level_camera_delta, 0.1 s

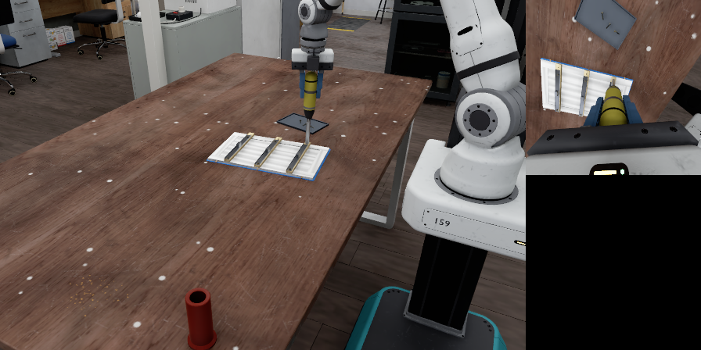R 133 432 1189, -1 100 -2, 100 1 -4, 34. Base. Camera 603, 0 51 86, 100 0 0

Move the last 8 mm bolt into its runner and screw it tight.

R501497502500500500466
